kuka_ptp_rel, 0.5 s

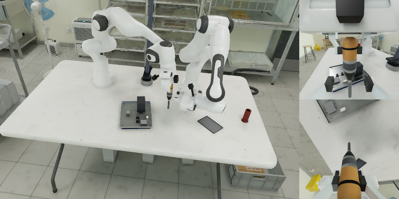R joints 31 24 26 98 -7 51 -20, 460 199 284, 3 17 -98, -98 20 1, 35. L joints -28 19 14 134 66 100 27, 471 248 237, -20 -98 6, -98 20 0, 56. Camera 1648 196 1075, -80 -8 -60, -13 99 4

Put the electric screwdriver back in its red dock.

R: GRIP(0.1)
L: PTP_REL {A1 2.78, A2 -1.53, A3 2.42, A4 3.16, A5 4.43, A6 -3.11, A7 -0.89}
L: GRIP(51.9)
